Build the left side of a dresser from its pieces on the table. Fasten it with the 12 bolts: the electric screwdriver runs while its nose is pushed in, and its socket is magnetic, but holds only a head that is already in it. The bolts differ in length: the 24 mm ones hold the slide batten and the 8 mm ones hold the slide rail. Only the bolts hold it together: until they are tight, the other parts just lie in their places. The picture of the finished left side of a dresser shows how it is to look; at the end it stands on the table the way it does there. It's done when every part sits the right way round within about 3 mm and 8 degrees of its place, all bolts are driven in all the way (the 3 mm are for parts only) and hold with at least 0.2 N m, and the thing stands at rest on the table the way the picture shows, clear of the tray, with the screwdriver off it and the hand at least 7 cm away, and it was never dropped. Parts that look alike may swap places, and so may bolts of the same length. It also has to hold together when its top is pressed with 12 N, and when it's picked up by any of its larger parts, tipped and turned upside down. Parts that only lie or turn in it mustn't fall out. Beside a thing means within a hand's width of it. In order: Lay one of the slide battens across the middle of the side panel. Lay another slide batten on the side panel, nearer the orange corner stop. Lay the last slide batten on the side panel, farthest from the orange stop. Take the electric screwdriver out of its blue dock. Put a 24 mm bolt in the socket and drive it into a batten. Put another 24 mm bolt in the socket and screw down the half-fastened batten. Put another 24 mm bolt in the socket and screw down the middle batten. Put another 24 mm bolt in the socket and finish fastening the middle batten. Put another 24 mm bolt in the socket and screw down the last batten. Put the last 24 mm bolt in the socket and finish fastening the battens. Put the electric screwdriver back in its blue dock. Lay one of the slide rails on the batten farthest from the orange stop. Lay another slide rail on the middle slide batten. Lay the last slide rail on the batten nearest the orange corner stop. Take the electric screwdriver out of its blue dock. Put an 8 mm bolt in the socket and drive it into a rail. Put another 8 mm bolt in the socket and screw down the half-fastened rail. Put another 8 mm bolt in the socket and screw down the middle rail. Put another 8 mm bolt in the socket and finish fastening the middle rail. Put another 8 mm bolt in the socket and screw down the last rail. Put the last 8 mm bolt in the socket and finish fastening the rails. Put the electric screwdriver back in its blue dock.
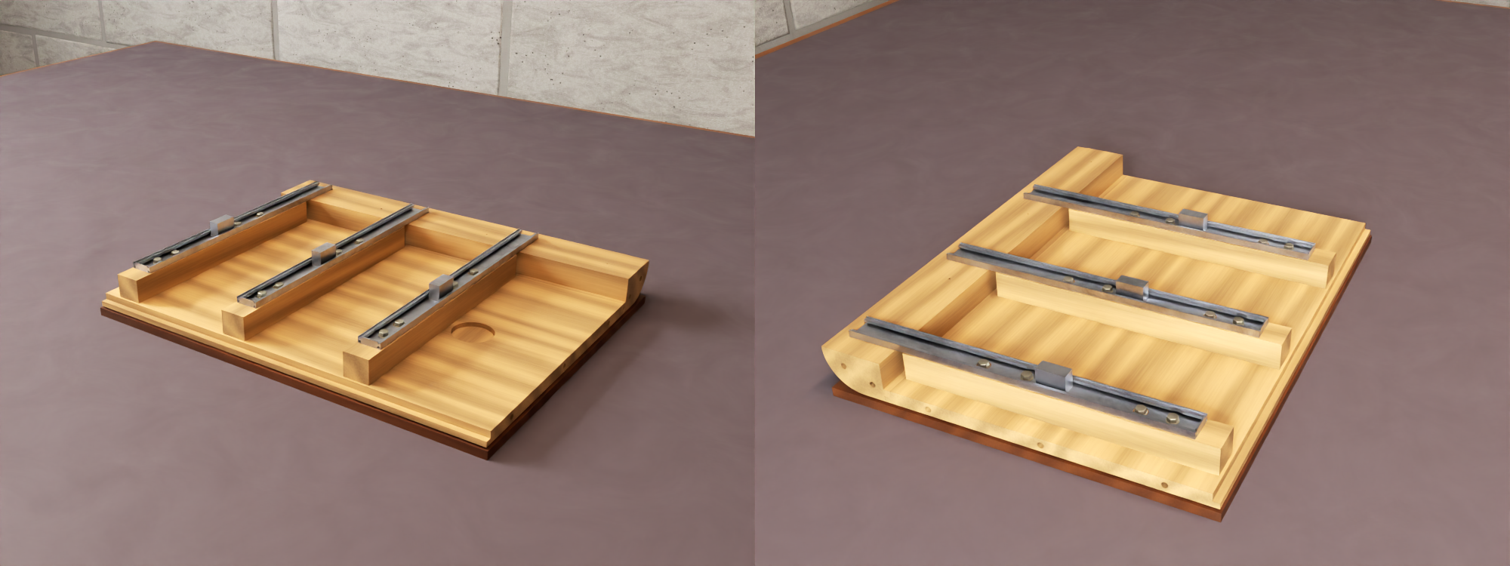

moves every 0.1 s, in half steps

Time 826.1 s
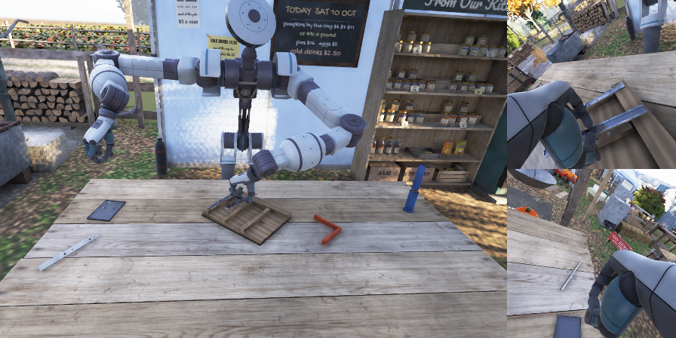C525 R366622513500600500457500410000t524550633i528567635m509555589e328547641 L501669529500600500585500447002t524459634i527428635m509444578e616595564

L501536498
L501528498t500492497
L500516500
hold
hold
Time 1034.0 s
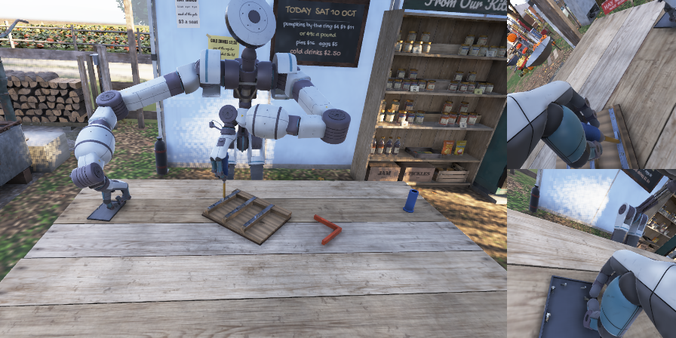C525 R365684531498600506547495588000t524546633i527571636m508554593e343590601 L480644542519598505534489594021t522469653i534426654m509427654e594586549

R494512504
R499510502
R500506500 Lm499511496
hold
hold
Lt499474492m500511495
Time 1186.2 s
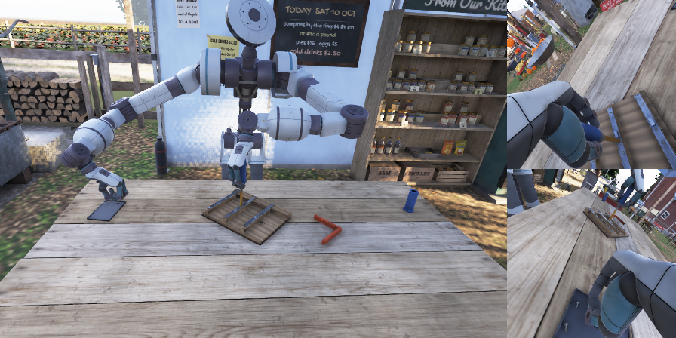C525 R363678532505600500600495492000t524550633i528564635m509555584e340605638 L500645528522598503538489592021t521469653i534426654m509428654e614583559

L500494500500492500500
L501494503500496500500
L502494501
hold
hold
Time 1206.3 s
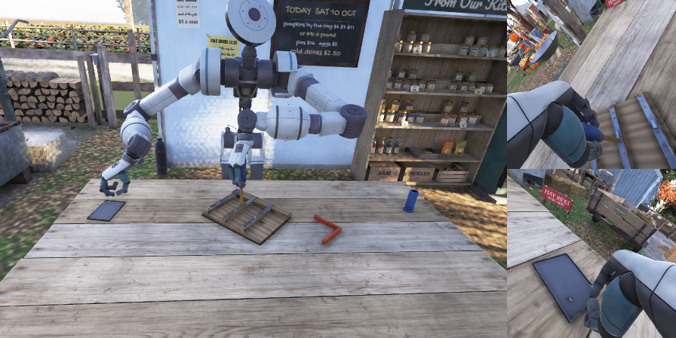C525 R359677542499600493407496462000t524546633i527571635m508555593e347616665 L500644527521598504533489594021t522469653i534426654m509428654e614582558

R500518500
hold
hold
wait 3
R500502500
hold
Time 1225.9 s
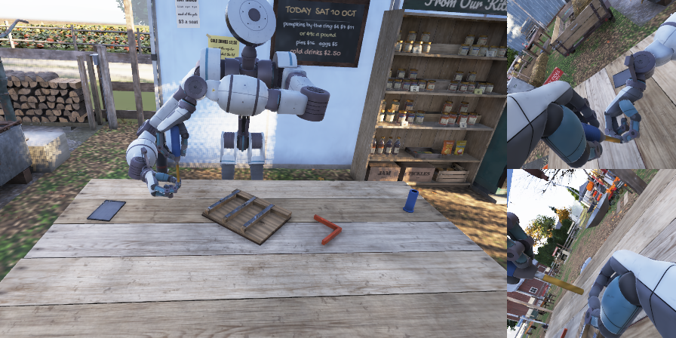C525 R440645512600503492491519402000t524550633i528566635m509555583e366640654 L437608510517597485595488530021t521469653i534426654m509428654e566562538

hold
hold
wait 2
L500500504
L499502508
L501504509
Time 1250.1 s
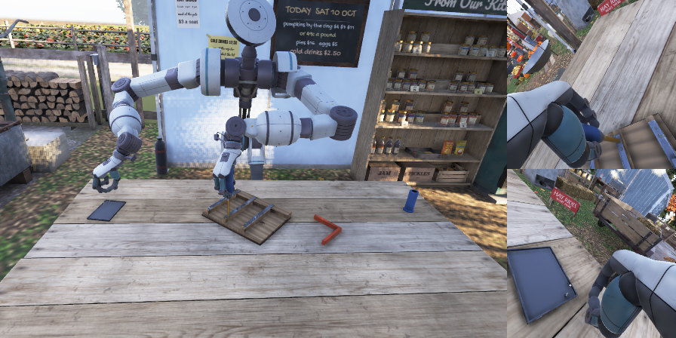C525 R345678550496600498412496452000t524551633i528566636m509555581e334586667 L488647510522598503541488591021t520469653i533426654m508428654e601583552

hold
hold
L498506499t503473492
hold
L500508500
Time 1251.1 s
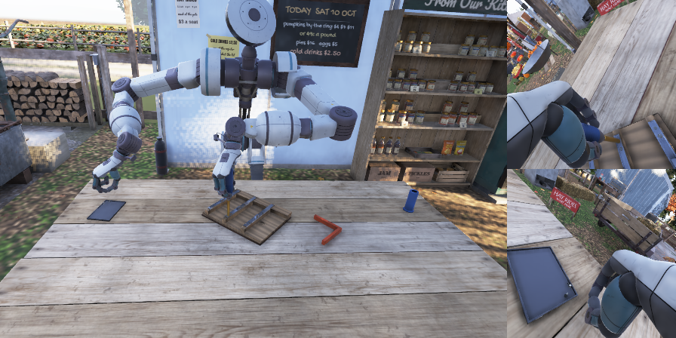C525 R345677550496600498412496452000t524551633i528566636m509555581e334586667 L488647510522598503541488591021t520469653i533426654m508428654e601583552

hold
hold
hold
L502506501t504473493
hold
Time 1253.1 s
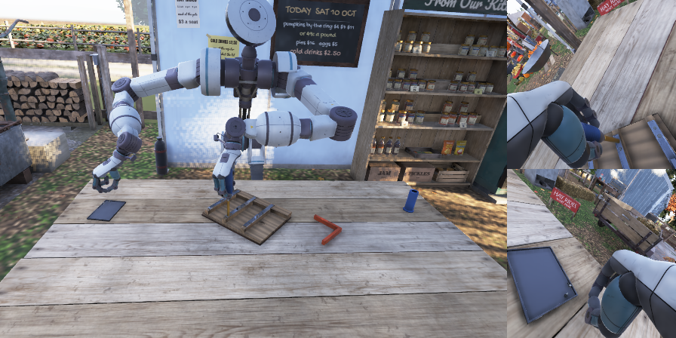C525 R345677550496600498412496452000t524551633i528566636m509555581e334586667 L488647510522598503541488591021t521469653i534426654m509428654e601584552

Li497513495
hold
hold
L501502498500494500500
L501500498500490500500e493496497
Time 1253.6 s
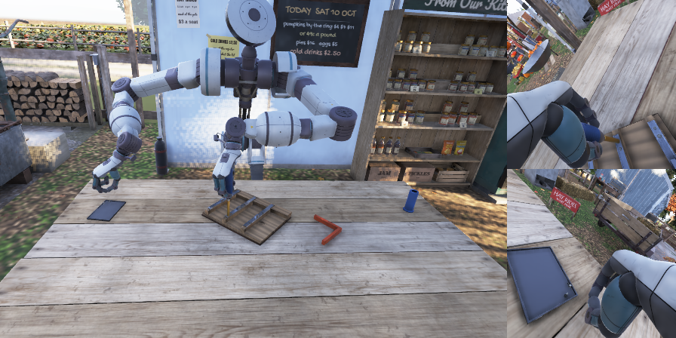C525 R345677550496600498412496452000t524551633i528566636m509555581e334586667 L488647510521598503540488591021t521469653i534426654m509428654e601584552

L500498500500490500500t502473492
L500496500500490500500
L500496500500486500500
L500494500498488499500
L498492499498498499500
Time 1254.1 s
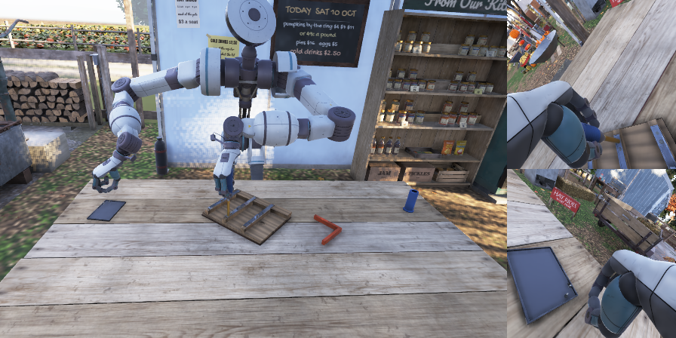C525 R345678550496600498412496452000t524551633i528566636m509555581e334585667 L488647510521598505530488595021t521469653i534426654m509428654e599584551

L498490499500510500500
L498490499500516500500
L500494500500514500500
L502496501500502500500
L502492501499492502500
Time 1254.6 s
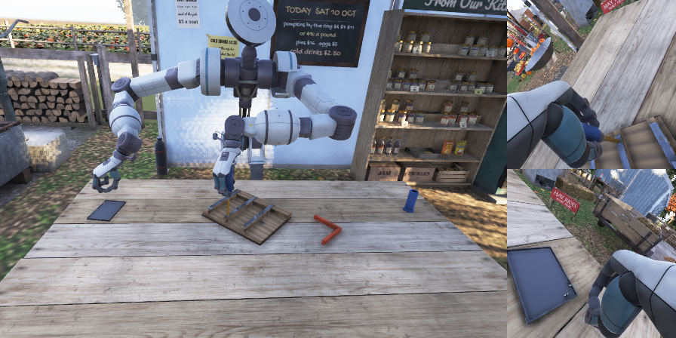C525 R345677550496600498412496452000t524551633i528566636m509555581e334585667 L488646510522598503538488592021t521469653i534426654m509428654e600583551

L500492500500492500500
L500492500500494500500
L498492499
L500492500
hold
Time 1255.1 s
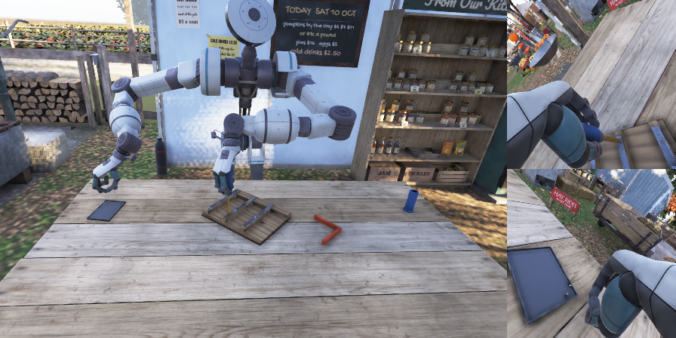C525 R345678550496600498412496452000t524551633i528566636m509555581e334585667 L488644510521598504533489594021t521469653i534426654m509428654e600583551

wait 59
Li498512496
hold
hold
hold
Lt502473492
hold
Li497513495
hold
hold
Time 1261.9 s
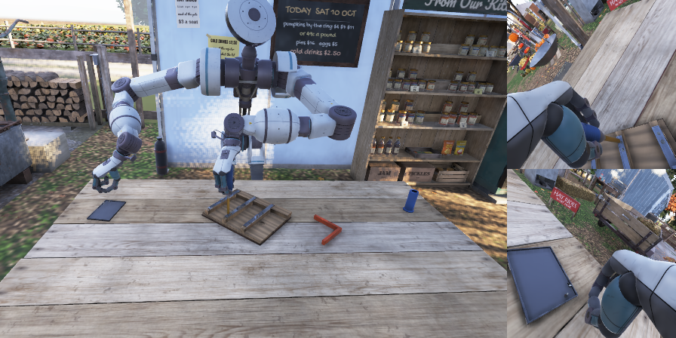C525 R345678550496600498412496452000t524551633i528566636m509555581e334585667 L488644510521598504533489594021t521469653i534426654m509428654e600583551

hold
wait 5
R505504493t501503498i501497498
R509508482m500500501
R515514474m500500502
R518518471t500503499e491490447
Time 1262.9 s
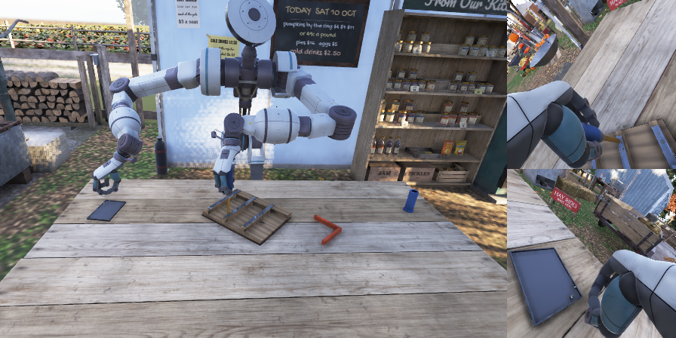C525 R347679547496600498412496452000t524551633i528566636m509555582e333585662 L488643510521598504533489594021t521469653i533426654m509428654e600583551

R514520475500502500500
R508518486m500500501
R503518497t500502499i500498499m500500501
R502514501m500500502
R501508496
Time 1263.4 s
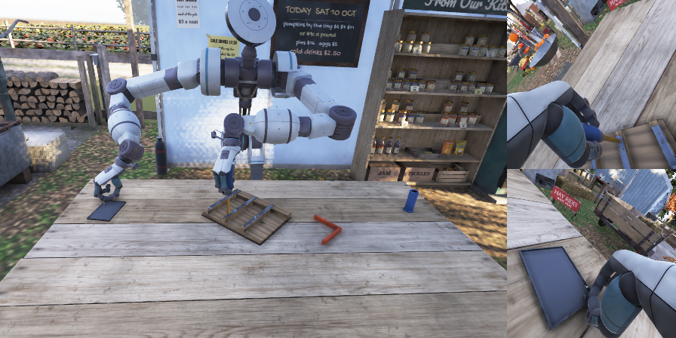C525 R349684544496600498412496453000t524551633i528566636m509555584e333585655 L488644510521598504533489594021t521469653i533426654m509428654e600583551

R503502488e497496486
R505502487m500500501
R507502488
R506500490
R506502490
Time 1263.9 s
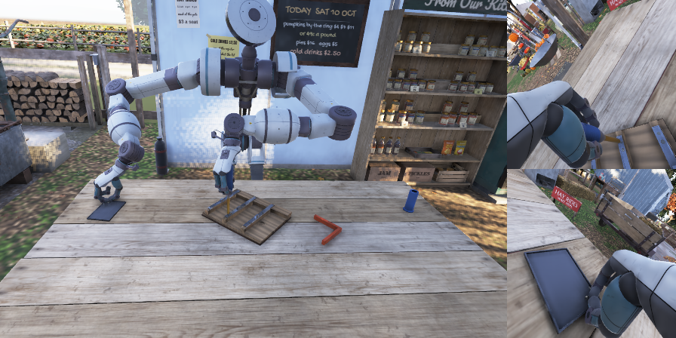C525 R350684541496600498412496453000t524551633i528566636m509555585e333585652 L488644510521598504533489594021t521469653i533426654m509428654e600583551

R506504490
R507504488
R507504488
R504504489
R500500500t501500500i500500499m500500502e498492495
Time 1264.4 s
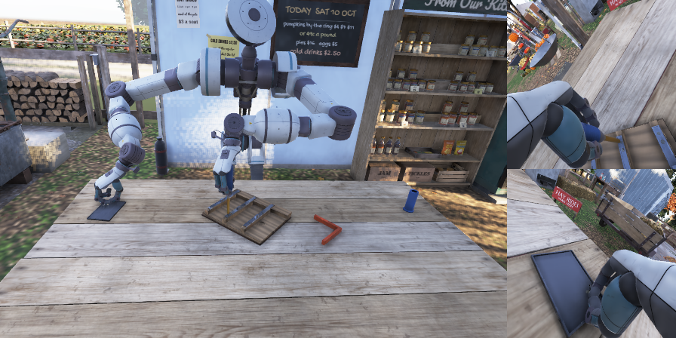C525 R352685538496600498412496453000t524552633i528565635m509555585e333588650 L488644510521598504533489594021t521469653i533426654m509428654e600583551

R494490509t501497500i500503500m500500503
R488480519t500495500i499505500m500501504
R486472525t500495500i499505500m500500503
R490474526m500500505
R493482523m500500502
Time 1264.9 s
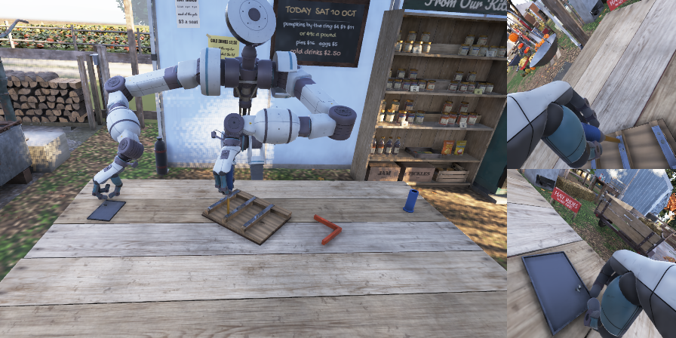C525 R350681541496600498412495453000t524547633i527570635m509555590e332582654 L488644510521598504533489594021t521469653i533426654m509428654e600583551

R496492516m500500502
Rt500499501
hold
hold
hold
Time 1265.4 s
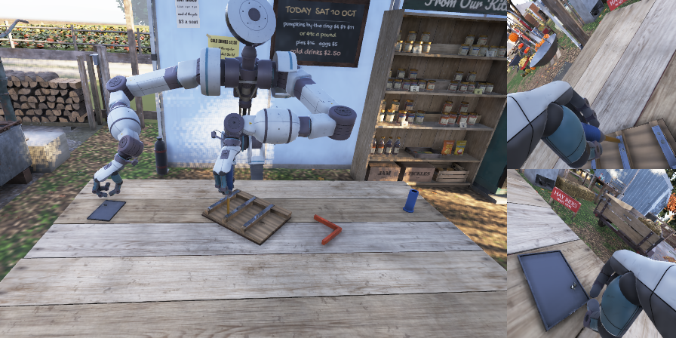C525 R349679544496600498412496453000t524545633i527571635m509555592e332582657 L488644510521598504533489594021t521469653i533426654m509428654e600583551

hold
hold
hold
hold
hold
hold
hold
hold
hold
hold
hold
hold
hold
Lt501474492
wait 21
Li498512496
hold
hold
hold
hold
hold
hold
Re497494497
R498500495500494500500 Le499494497
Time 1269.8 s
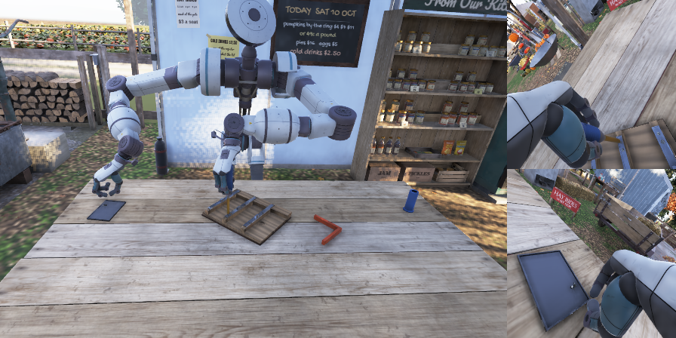C525 R349679544496600498412496452000t524545634i527571635m509555592e332582656 L488644510521598504533489594021t521469653i534426654m509428654e600583551

R496498488501488503500
R497496480500482506500
R498500473500476506500
R499498465499470508500
R497496458499466508500
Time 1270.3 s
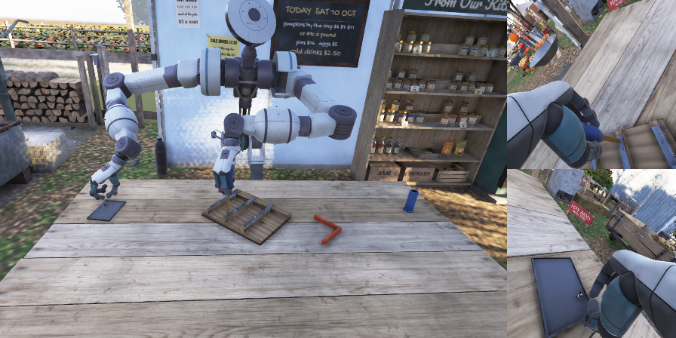C525 R348679537491600497424491435000t524545634i527571635m509555592e331578653 L488643510521598504533489594021t521469653i534426654m509428654e600582551

R496496455498464510500e494472476
R494496455498462510500
R496494455498460510500
R495500459498462510500
R495498459498462510500
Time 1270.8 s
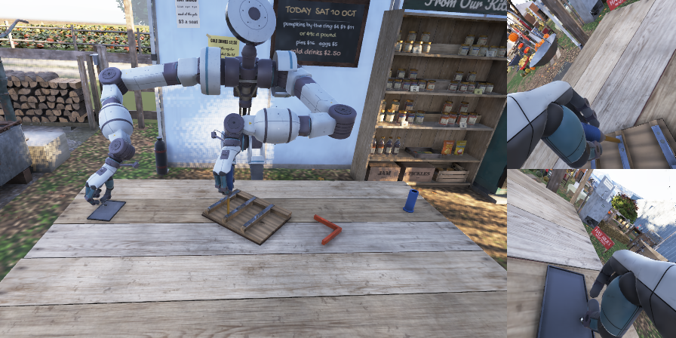C525 R347678525484598492451485414000t524545634i527571635m509555592e329570646 L488644510521598504533489594021t521469653i534426654m509428654e600581551

R498498462499462508500
R503500467501462509500
R504502467501462509500
R507502471501462509500
R511502472501462509500e500480474
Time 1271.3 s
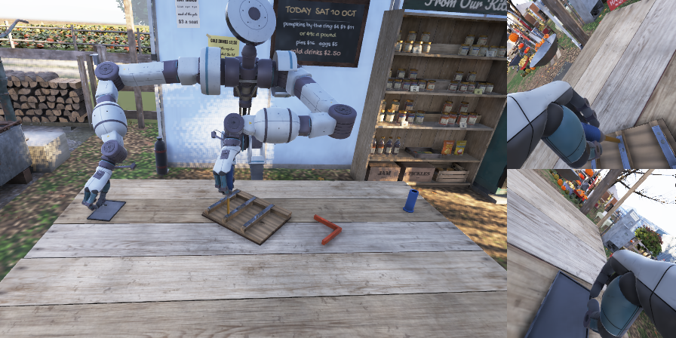C525 R348678517479597487481483403000t524545634i527571635m509555592e329563638 L488644510521598504533489594021t521469653i534426654m509428654e600581551

R511502477503462510500
R511502477503462510500e501478470
R514500475503462510500e503476467
R513502479503462510500
R513500479503462510500e504476467
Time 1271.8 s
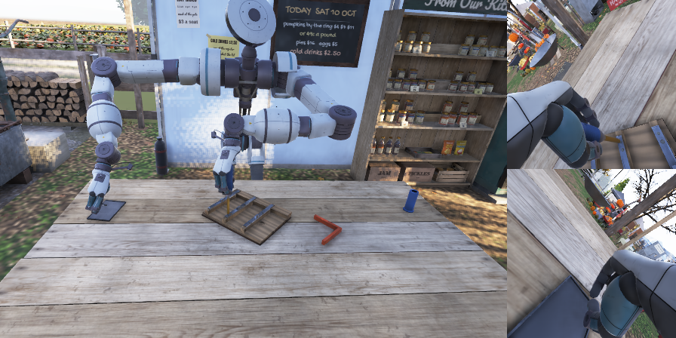C525 R351678511475595481519485403000t524545634i527571635m509555592e329557630 L488644510521598504533489594021t521469653i534426654m509428654e600582551

R512498481503462510500
R512500485503462510500
R513500488504462510500
R513502494505464509500
R515502495506462507500
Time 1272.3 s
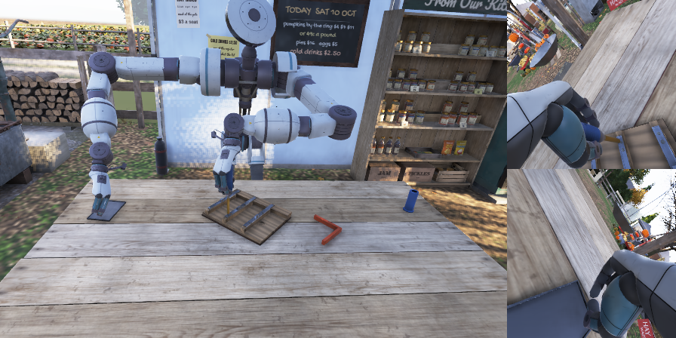C525 R354678507474593475549491413000t524545634i527571635m509555592e331551621 L488643510521598504533489594021t521469653i534426654m509428654e600582551

R513504499506462507500
R514502501507462509500
R516502502507462509500
R517500500505462509500
R515504500508464507500
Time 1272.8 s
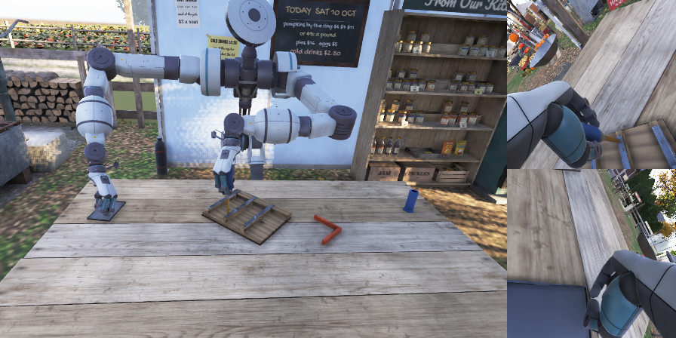C525 R359679507476592471578500437000t524545634i527571635m509555592e333545613 L488644510521598504533489594021t521469653i534426654m509428654e600582551

R511502500508464507500 Lt500474492
R511502500508462507500
R511502504508462507500
R509500506509462506500
R507500509509462506500
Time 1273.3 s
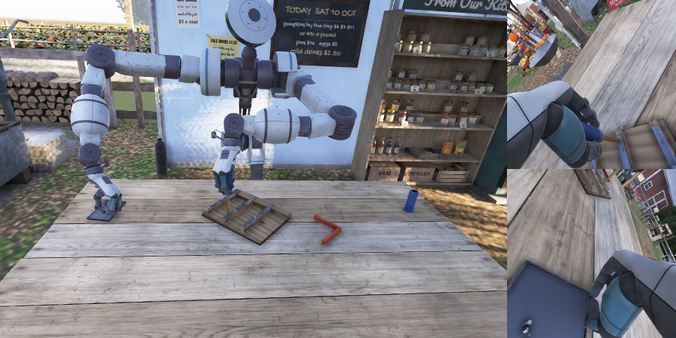C525 R361680508480593469594509467000t524545634i527571635m509555592e337541605 L488644510521598504533489594021t521469653i534426654m509428654e600582551

R506498513510462506500
R507498516511462504500
R507498516511464504500
R506500517511464504500
R505498515511462504500
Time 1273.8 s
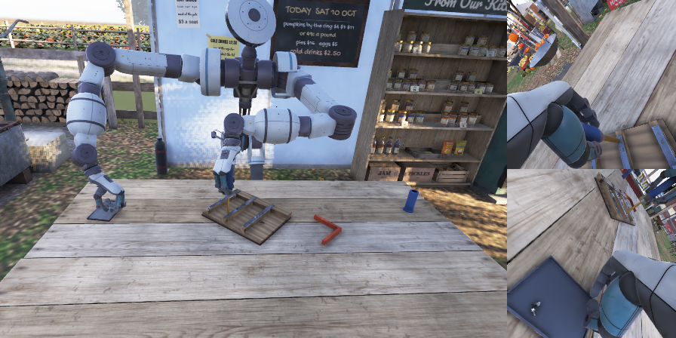C525 R363679512486595471599515501000t524545634i527571635m509555592e340538597 L488644510521598504533489594021t521469653i534426654m509428654e600582551

R504498517511462504500
R504500517514462503500
R502498518514464503500
R500498515514464503500 Lt501474492
R498498516514464501500 Lm499511495
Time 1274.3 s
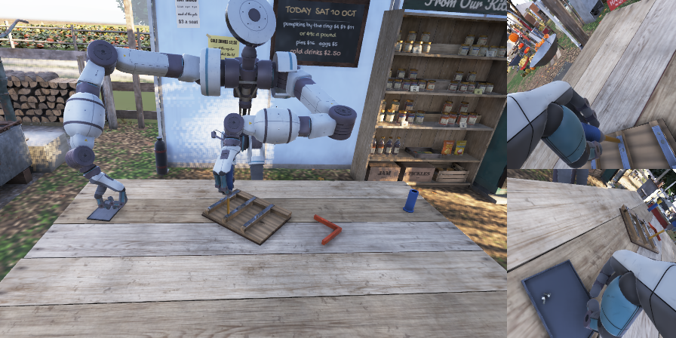C525 R364679517492597477592516535000t524545634i527571635m509555592e345536588 L488644510521598504533489594021t521469653i534426654m509428654e600582551

R496496516516464502500
R493494519517464500500 Li498513495
R493492519519464501500
R490492520519466501500
R491492518519466501500
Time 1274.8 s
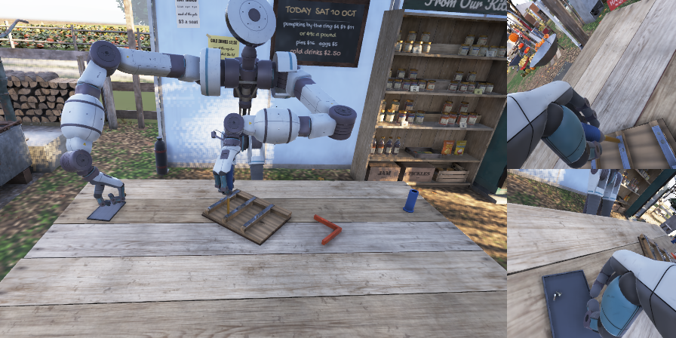C525 R362677523497599490576509564000t524545634i527571635m509555592e352535578 L488644510521598504533489594021t521469653i534426654m508428654e600582551

R491492518520466499500
R493494517520466499500
R493496517517466500500
R496500516514472501500
R497504512513478501500
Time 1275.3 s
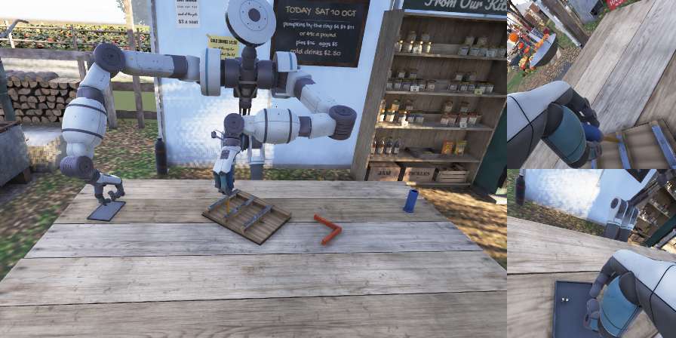C525 R361676527498600504555498583000t524545634i527571635m509555592e359536569 L488644510521598504533489594021t521469653i534426654m508428654e600582551

R497512507508486501500
R499522504
R499518502
R500508500
R501498498500500500500
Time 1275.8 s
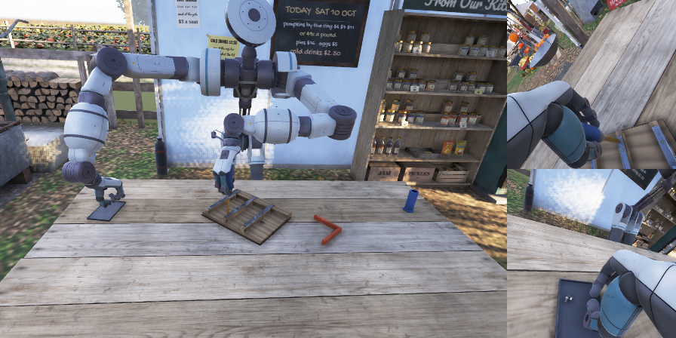C525 R360680528498600506552496586000t524545634i527571635m509555592e362539566 L488644510521598504533489594021t521469653i534426654m508428654e600582551

hold
R500500500
hold
hold
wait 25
Li497513495
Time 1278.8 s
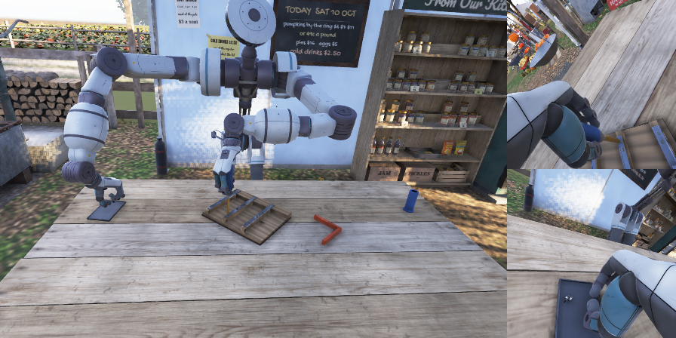C525 R360680528498600507552496586000t524545634i527571635m509555592e362539565 L488644510521598504533489594021t521469653i534426654m508428654e600582551

hold
Lt502474492
hold
Lm500510495
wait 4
Rt500502500i500499500
R495500502500494500500t500505500i500495500
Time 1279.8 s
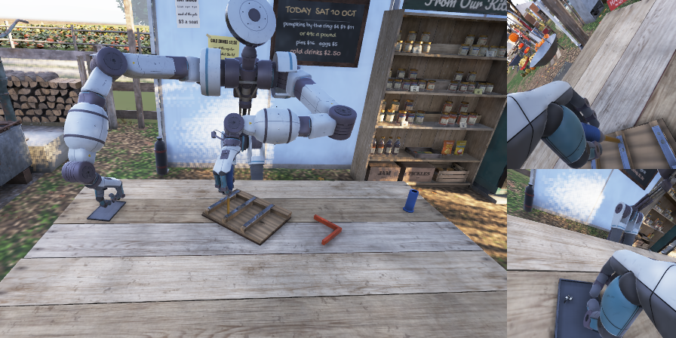C525 R360680528498600506551496586000t524546634i527571635m509555592e362539565 L488644510521598504533489594021t521469653i534426654m508428654e600582551

R488500504500488500500i501495500
R480502507499480497500t500505500i501495500
R473502509499474497500t500502499i500498499
R466504515499468497500t500502499i500498499m500500497
R462504515499464497500t500503498i500497498m500499496
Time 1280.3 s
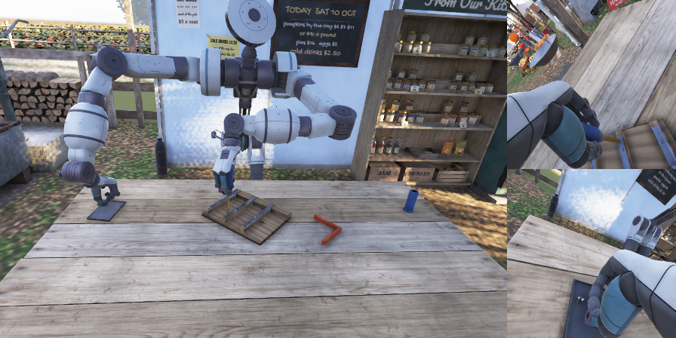C525 R354680530499600505531495595000t524550634i528567636m509555591e362539565 L488644510521598504533489594021t521469653i534426654m508428654e600582551

R464504514500464496500
R468504511499468497500m500500496
R475508509498476499500t501502499
R482512508498482499500
R490514504500490500500m500500499
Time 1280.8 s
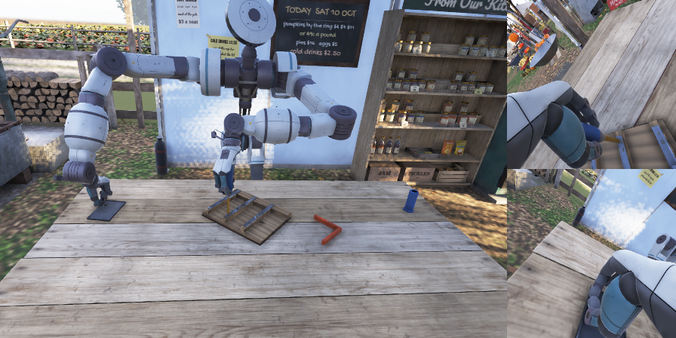C525 R347682533501600504510496599000t524550633i528566635m509555586e362539566 L488643510521598504533489594021t521469653i534426654m508428654e600582551

R497516501i500498499
R505512498
R512506498
R514504497
R512506496
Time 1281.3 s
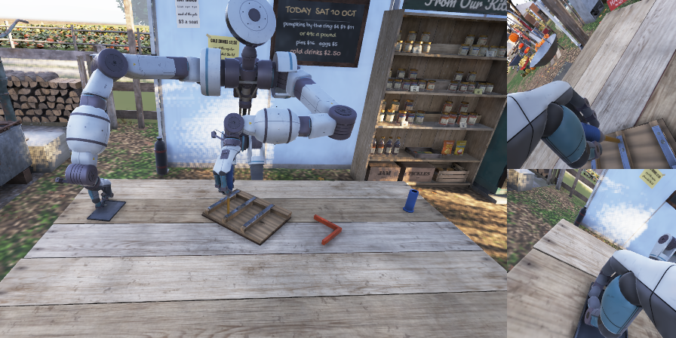C525 R349684532500600504508496600000t524550633i528566635m509555586e363540564 L488643510521598504533489594021t521469653i534426654m508428654e600582551

R512506498
R513506499
R515500500
R515494500
R513494499
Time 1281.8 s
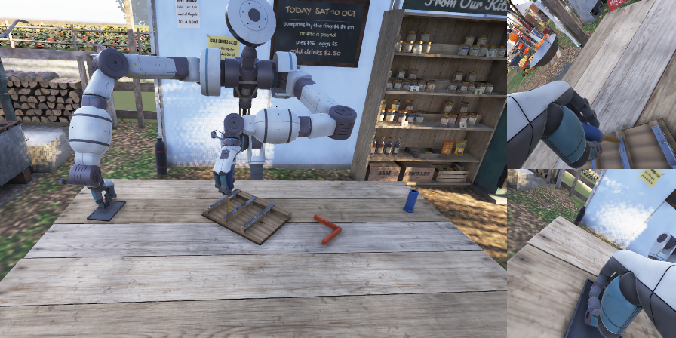C525 R352685532500600504508496600000t524550633i528566635m509555586e364540563 L488644510521598504533489594021t521469653i534426654m508428654e600582551

R512502498
R500502500
R489492500
R496478500t500501499i500499499m500500501
R513472501t500498500i500502500m500500503
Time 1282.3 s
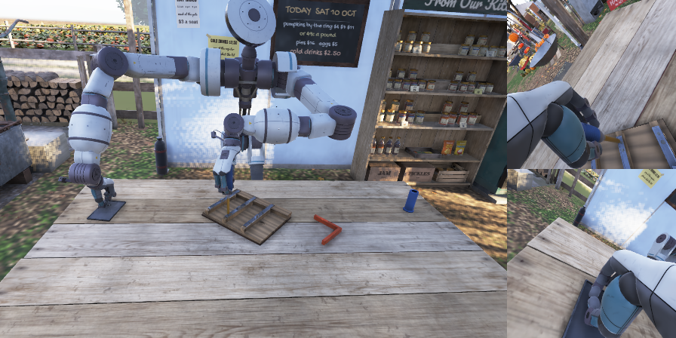C525 R352682532500600504508496600000t524550633i528567635m509555586e364539564 L488644510521598504533489594021t521469653i534426654m508428654e600582551

R532476500t500496500i500504500m499502504
R544484498m499501504
R540490497m500500505
R529494497m500500502 Lt501474492
Rm500499502
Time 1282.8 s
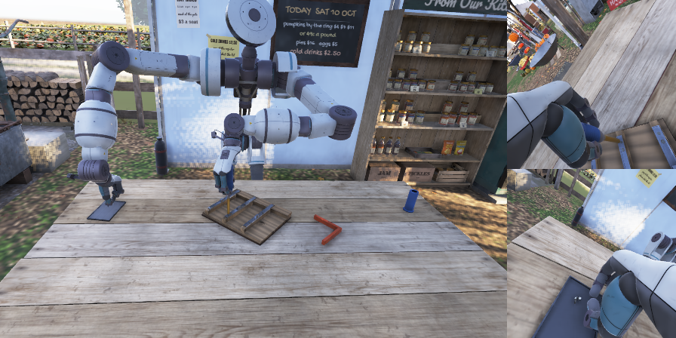C525 R361679531500600504508496600000t524546633i528570635m509555592e366534563 L488644510521598504533489594021t521469653i534426654m508428654e600582551

R504500501
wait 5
R500500500
hold
hold
Lm500510496
hold
hold
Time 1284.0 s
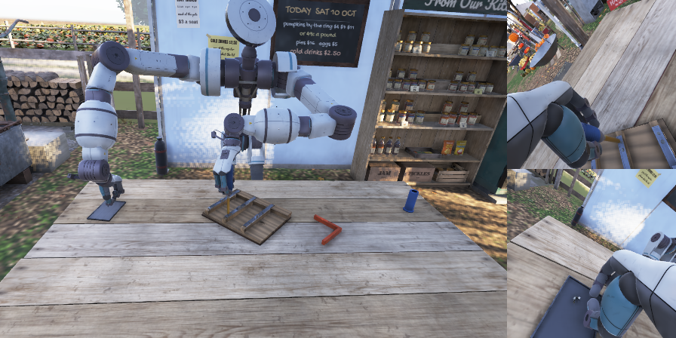C525 R361679531500600504508496600000t524546633i528570635m508554593e366534563 L488644510521598504533489594021t521469653i534426654m509428654e600582551

hold
hold
hold
hold
hold
hold
hold
hold
hold
hold
hold
hold
hold
hold
hold
hold
hold
Lt502474492
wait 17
R500496500500504500500
R499488497500510500500
R497480497499518502500
R495474496497524501500
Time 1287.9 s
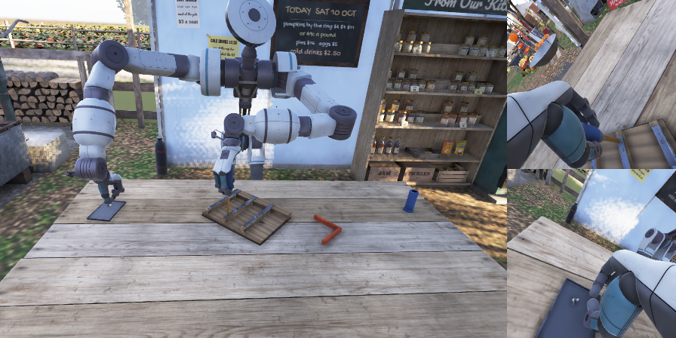C525 R361676531500600504517496598000t524546633i528570635m508554593e365533564 L488644510521598504533489594021t521469653i534426654m509428654e600582551

R494468493497530501500
R494462493497534501500
R495462491499536502500
R495464491499538502500
R493468491500540500500
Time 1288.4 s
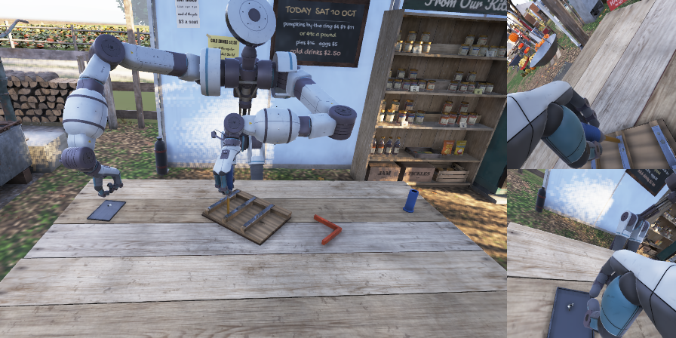C525 R359667529499600502547499588000t524546633i528570635m508554593e359529571 L488644510521598504533489594021t521469653i534426654m509428654e600582551

R492470493498540499500
R492478493498538499500
R492484493499538502500
R492490493500538500500
R492492493500538500500
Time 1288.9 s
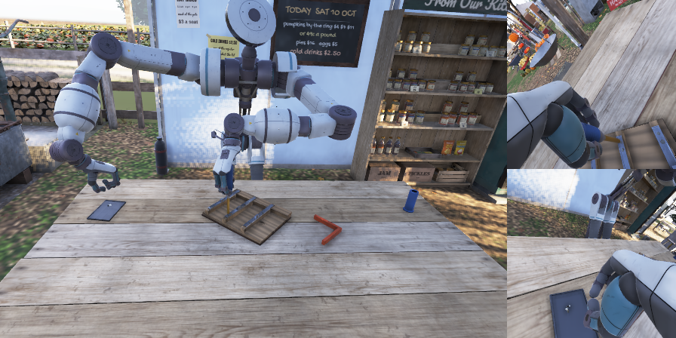C525 R357662527499600502574499567000t524546633i528570635m508554593e354528578 L488644510521598504533489594021t521469653i534426654m509428654e600582551

R492496493500538500500
R492500493500538500500
R491508494501538498500
R492512493501538498500
R492518493501540498500
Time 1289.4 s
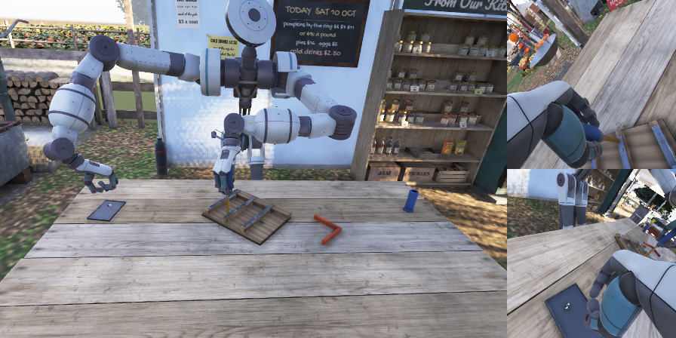C525 R356663525500600503591499541000t524546633i528570635m508554593e350531583 L488643510521598504533489594021t521469653i534426654m509428654e600582551

R492522493501540498500
R492528493501538498500
R494534493501538498500
R493536495501538498500
R493534495501536498500
